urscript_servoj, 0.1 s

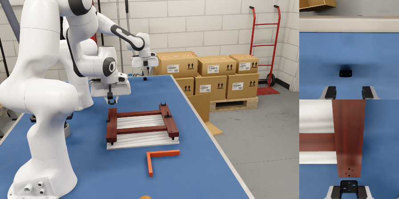R joints 65 19 3 132 -2 28 -199, 254 129 102, 0 1 -100, -100 1 0, 23. L joints -96 57 56 106 -46 56 -109, 492 775 59, 0 -21 -98, 100 0 0, 37. Camera 319 -1138 618, 9 92 -38, 99 -11 -3
servoj([1.1348, 0.3324, 0.0544, 2.3112, -0.0359, 0.4946, -3.4815]) # right
rq_move(181) # right
servoj([-1.6777, 1.0000, 0.9742, 1.8441, -0.8085, 0.9816, -1.8974]) # left
rq_move(137) # left

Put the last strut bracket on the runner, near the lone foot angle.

servoj([1.1332, 0.3646, 0.0556, 2.3111, -0.0432, 0.4620, -3.4758]) # right
rq_move(195) # right
